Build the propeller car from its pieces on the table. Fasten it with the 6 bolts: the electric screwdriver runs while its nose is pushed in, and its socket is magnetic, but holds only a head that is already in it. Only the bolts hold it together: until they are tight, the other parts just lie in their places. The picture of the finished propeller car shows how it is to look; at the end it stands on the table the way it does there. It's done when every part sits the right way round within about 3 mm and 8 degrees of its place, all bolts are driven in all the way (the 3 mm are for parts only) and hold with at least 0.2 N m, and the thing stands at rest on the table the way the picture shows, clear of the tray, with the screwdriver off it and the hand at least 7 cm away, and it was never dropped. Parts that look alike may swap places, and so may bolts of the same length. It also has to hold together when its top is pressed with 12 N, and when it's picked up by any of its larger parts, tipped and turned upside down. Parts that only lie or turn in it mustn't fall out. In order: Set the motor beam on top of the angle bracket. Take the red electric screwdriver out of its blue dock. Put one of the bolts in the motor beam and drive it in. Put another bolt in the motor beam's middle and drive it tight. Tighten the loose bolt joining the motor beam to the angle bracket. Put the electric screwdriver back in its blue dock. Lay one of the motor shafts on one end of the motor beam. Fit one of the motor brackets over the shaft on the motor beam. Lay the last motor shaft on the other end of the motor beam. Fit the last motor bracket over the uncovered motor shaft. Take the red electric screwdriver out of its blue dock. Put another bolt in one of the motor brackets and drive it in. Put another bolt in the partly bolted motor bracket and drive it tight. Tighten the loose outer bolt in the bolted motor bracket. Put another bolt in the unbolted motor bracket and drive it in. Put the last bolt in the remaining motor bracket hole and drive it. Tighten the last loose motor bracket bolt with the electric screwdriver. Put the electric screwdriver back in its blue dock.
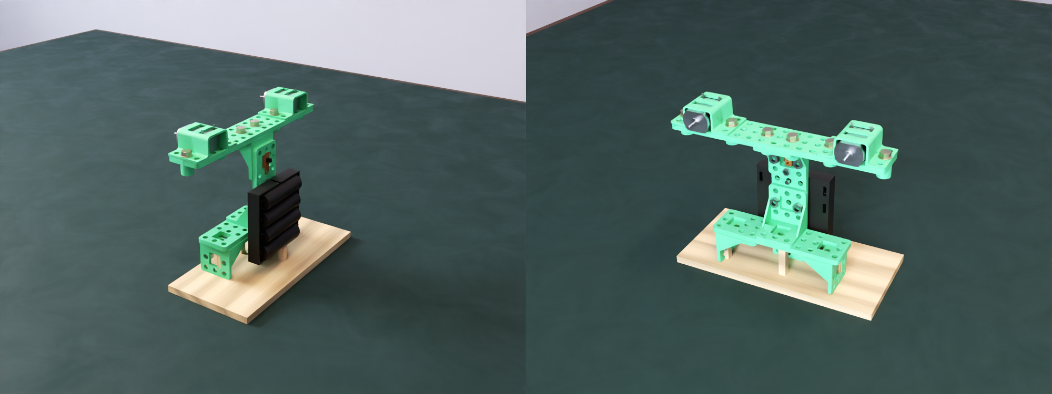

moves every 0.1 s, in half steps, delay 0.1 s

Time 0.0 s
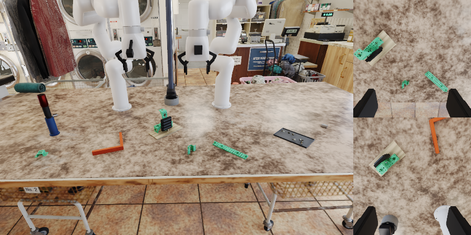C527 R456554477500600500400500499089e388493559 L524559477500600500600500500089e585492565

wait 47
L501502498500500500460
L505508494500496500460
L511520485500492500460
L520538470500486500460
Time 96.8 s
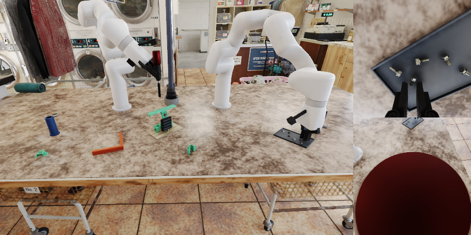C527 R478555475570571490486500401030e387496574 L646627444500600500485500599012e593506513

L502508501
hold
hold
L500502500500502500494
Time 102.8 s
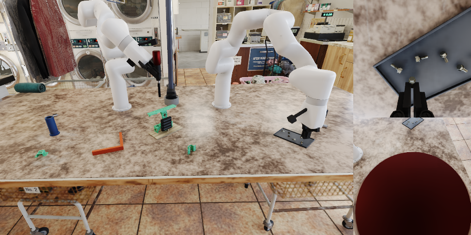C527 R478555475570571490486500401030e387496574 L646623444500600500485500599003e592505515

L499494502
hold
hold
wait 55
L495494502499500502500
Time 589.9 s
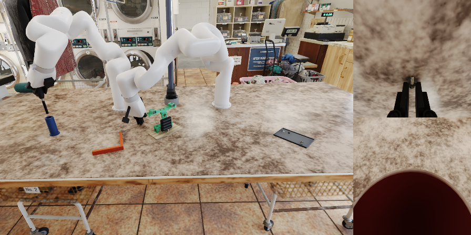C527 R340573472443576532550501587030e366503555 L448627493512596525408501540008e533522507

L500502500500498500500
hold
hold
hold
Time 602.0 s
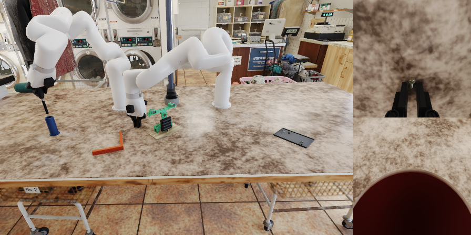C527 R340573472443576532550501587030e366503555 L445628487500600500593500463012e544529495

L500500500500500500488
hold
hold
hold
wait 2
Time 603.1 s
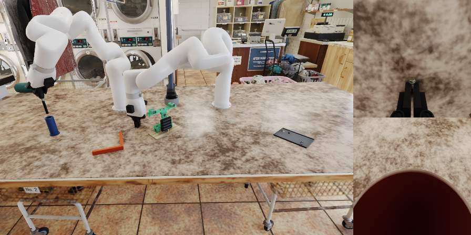C527 R340573472443576532550501587030e366503555 L445628487500600500593500463003e544529495

L500482500
L500476500e506496501
L500478500
L499484497
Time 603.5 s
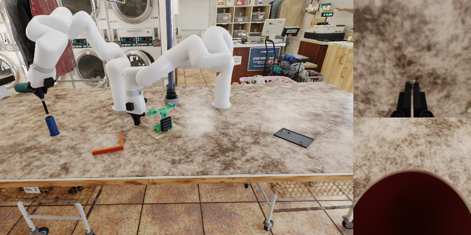C527 R340573472443576532550501587030e366503555 L445624487499600500593500463003e546527495

L498492499
hold
hold
hold
hold
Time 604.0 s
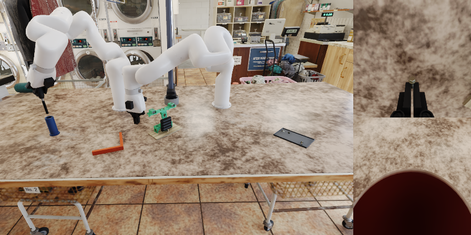C527 R340573472443576532550501587030e366503555 L445623487500600500593500463003e546527496

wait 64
R507492499498504499500 L500490504504498502500
R517480497495510498500 L500474513511494505500
R542474495485522495500e505498498 L500458529525488512500
R570478497475540493500 L501450547544480520500
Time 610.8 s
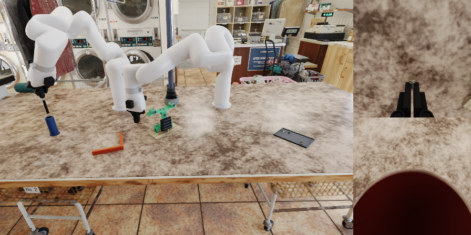C527 R342571472446578532554503584030e366502555 L445619489497600505594505466003e549526495

R589484497469550490500 L501446551556472526500
R596484491468552488500e508494502 L499442546557468528500
R596486491471554487500 L496436533555466529500
R597486490474556486500 L493432519552464530500
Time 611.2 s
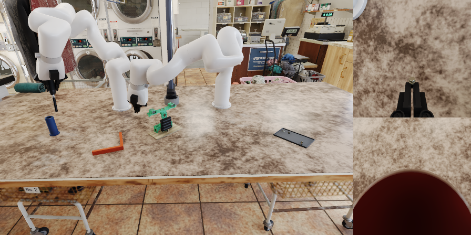C527 R358568471461587530577514562030e368501556 L445609498478591534595528488003e561529490

R598484492475558487500e509494504 L494428499550460530500
R596484493478558486500 L495428487548456529500
R597484496482558483500 L501430474547454528500
R599482495484560482500e507496510 L509432462546452525500
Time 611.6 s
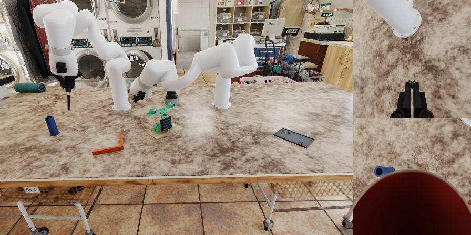C527 R381564469483596524598513517030e371500557 L444593498444564552583545533003e583539485

R597480494489560482500 L517440448544450524500
R596482493491560481500 L523448440543448522500
R596484491494560480500e507498508 L533464432542446519500
R596484491498562479500 L543474425541444517500
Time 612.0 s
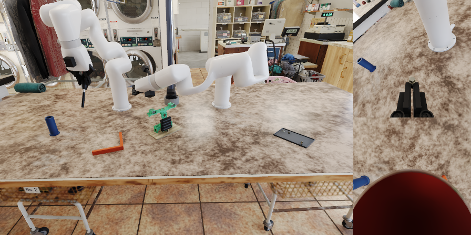C527 R402561468505598519596500473030e373499559 L448581487418538542556540573003e599548487

R598484492501560478500 L557496427540444514500
R600484493504560478500e505498509 L569514431539444511500
R597482494506560477500 L575530437536448508500
R597478496509560476500 L576544445533454504500
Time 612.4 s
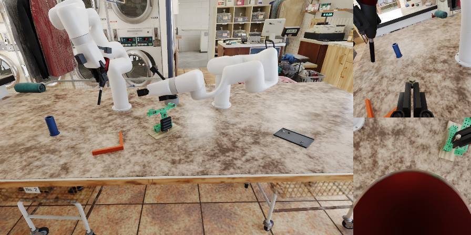C527 R420558466524596514579489439030e375498560 L459580473404523518523522595003e611553492

R597480494512558475500e504498506 L559544457528462502500
R599482490516558474500 L535534472520474500500
R599482490519556473500 L508518488509488500500
R602482494521554472500e507498499 L497508492503494499500
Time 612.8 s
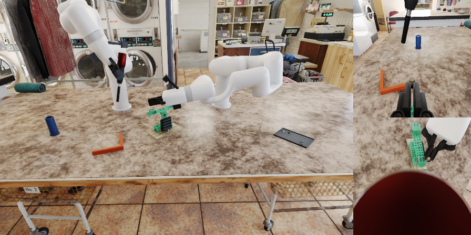C527 R443554465546588507539487409030e378496561 L471588464402519495495501600003e619558497

R594482492521552472500 L491500500
R585484493519550473500
R564492494514538478500
R532504497508522486500
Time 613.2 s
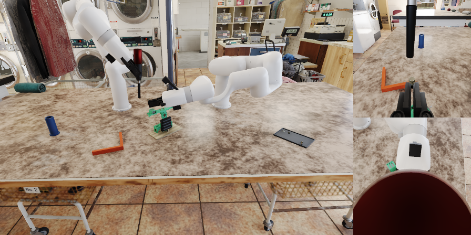C527 R463551464563578500503498400030e380496560 L470589464402520494494501600003e618558496

R510508498
hold
hold
hold
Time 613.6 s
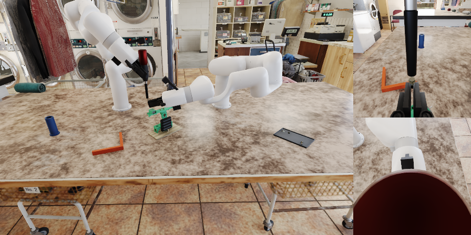C527 R465552463566575498497500400030e380496560 L470589464402520494494501600003e618558496

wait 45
L500498500
L501496498
L499494497
L497494497
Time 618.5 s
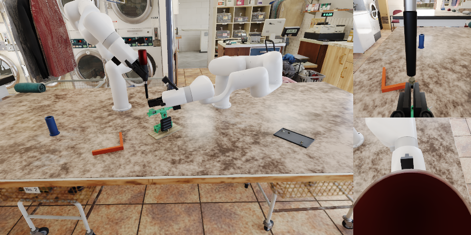C527 R465552463566575498497500400030e380496560 L470588464402520494494501600003e618558496

L496492498
L498492499
hold
L497496501
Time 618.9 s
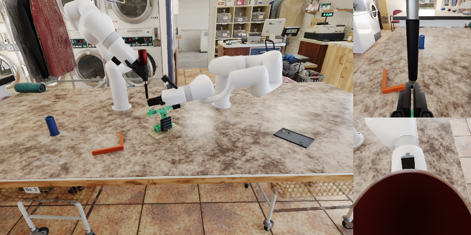C527 R465552463566575498497500400030e380496560 L470587463402520494494501600003e617556496

L496496500
hold
hold
hold
